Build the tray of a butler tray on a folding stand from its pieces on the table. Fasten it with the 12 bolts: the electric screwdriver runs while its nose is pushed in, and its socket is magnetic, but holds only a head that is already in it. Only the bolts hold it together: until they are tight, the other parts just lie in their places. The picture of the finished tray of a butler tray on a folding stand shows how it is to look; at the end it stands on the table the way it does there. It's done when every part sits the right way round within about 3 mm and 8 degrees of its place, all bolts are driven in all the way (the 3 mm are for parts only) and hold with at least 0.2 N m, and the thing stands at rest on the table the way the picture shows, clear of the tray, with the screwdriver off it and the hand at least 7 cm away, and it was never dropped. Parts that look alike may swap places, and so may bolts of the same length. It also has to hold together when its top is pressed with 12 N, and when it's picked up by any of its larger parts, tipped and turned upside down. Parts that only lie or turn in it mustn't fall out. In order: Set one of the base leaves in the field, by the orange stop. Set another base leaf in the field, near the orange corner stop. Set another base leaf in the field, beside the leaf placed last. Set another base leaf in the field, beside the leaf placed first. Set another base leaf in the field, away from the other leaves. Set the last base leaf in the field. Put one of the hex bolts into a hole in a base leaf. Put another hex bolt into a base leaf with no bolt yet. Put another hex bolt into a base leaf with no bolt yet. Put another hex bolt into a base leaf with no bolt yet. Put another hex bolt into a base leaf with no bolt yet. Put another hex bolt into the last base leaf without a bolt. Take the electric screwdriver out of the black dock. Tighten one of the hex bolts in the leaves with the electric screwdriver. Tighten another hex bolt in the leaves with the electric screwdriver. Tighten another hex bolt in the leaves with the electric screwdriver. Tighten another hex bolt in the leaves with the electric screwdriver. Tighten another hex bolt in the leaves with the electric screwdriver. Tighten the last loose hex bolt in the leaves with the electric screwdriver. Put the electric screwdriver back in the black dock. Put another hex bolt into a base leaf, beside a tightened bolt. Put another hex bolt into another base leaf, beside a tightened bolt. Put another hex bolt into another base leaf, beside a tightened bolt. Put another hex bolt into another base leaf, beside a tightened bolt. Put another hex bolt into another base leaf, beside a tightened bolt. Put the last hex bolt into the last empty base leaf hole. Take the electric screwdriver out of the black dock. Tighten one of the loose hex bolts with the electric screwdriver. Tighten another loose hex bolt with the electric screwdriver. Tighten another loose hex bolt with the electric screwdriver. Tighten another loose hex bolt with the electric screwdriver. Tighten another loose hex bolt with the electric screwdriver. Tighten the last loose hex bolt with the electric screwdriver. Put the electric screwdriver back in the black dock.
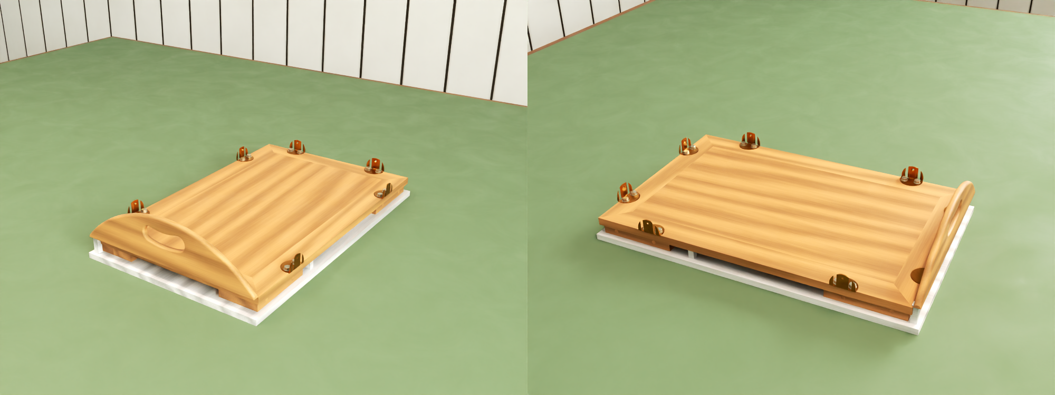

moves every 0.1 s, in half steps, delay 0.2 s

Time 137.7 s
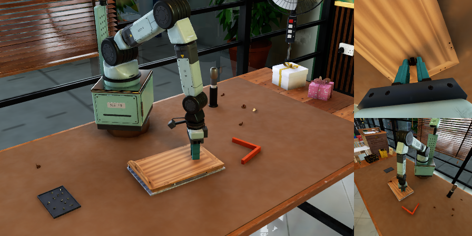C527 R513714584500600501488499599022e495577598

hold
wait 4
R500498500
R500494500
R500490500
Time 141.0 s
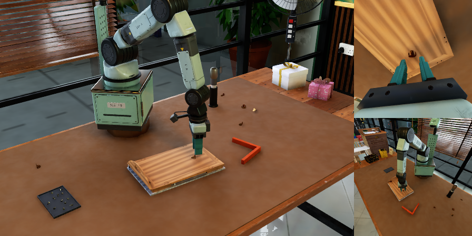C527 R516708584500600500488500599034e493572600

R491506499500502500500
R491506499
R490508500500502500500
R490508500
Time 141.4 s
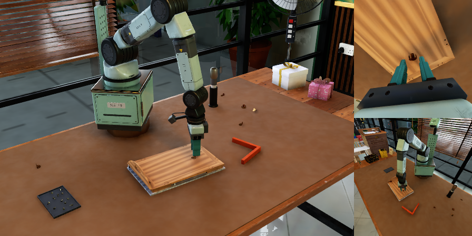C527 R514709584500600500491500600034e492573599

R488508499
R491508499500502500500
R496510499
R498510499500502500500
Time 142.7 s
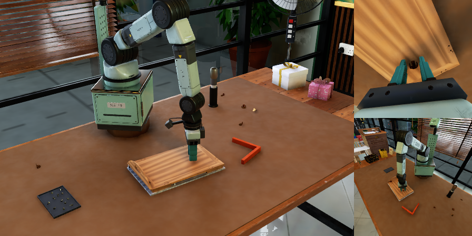C527 R511714584500600501493499600034e494577597

hold
R500502500
hold
R500500500
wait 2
R500500500500500500466
hold
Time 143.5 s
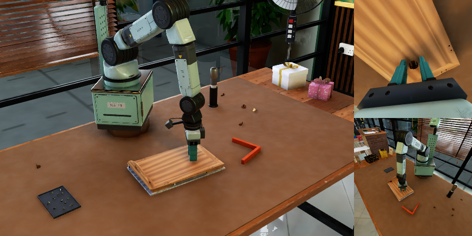C527 R511714584500600501493499600034e494577597

hold
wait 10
R500498500
R500494500
R500488500
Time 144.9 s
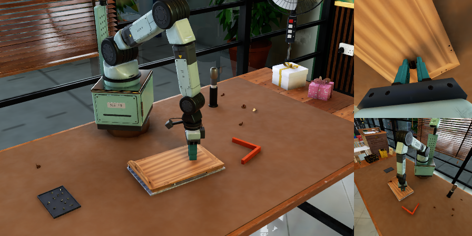C527 R511714584500600501493499600023e494577597

R500484500
R501482498500500507500
R502482497500500514500
R505484493497500522500
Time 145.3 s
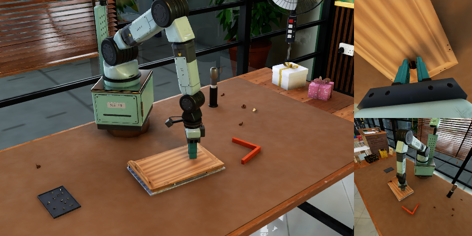C527 R511712584500600500493500600023e493575597

R507488487497500528500
R509490487498498533500
R509492487498498538500
R507494490495498538500
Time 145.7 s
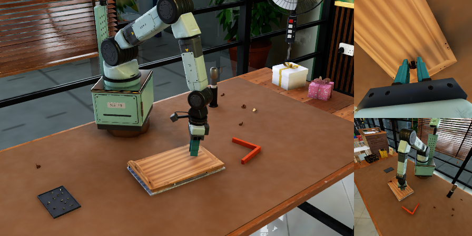C527 R512709582486599499493500600023e498575604

R507494490495498538500
R507492487496500537500
R508494489496500537500
R507494490498498538500
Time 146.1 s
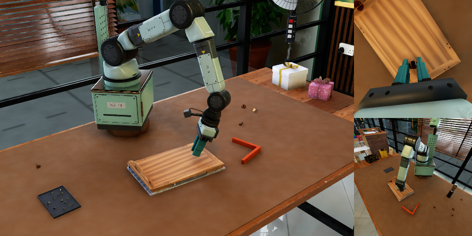C527 R514707580457590497492500600023e511585612

R504494491497498539500
R504494488496498537500
R507494487496498537500
R508494486496500537500
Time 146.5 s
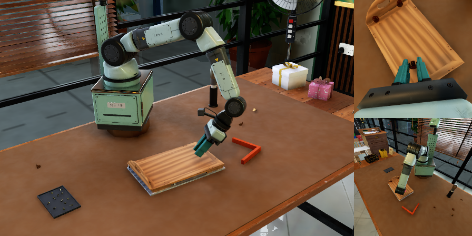C527 R515706577434575494491500600023e518598615

R509494487496500537500
R507500490498498530500
R505510493498498523500
R501520496498500516500
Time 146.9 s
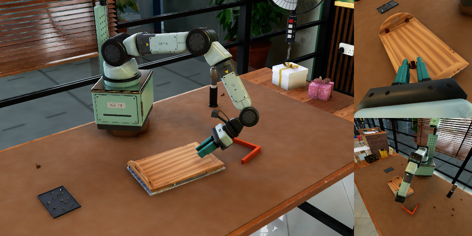C527 R517704575417556492491500600023e523614616

R498524499499500509500
R497522500
R500518500
R501510498
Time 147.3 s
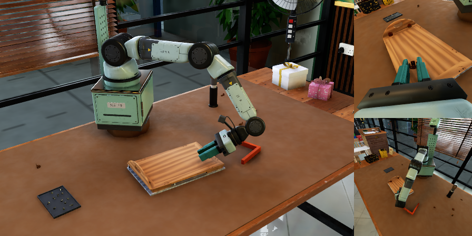C527 R517707574412547491490500600023e523622615

hold
hold
hold
hold
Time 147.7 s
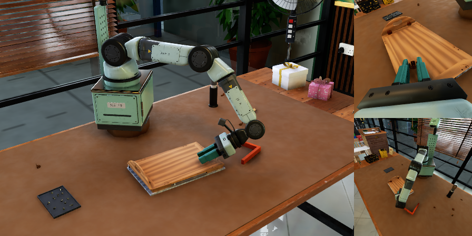C527 R517710574412547491490500600023e523625615

hold
R499504502
R500506503
R500506503
R500504500
R500504500
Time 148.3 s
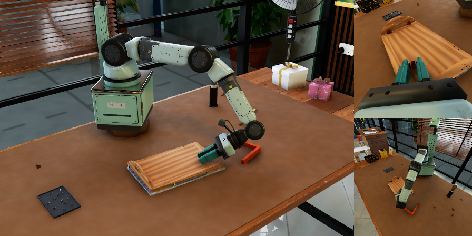C527 R517711574412547491490500600023e523625615

hold
R500502500
R501502498
hold
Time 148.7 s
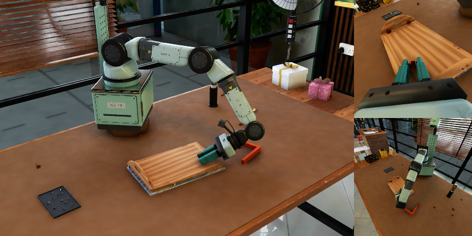C527 R517711574412547491490500600023e523626615

hold
R500500500
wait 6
R500500500500500500515
R500500500500500500512
hold
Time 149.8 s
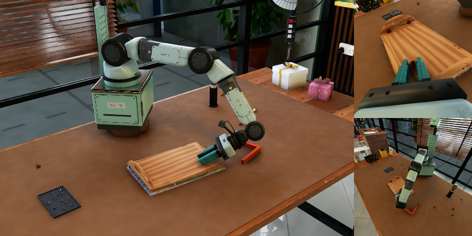C527 R517711574412547491490500600023e523626615

hold
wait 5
R500496500
R500492500
R501486498
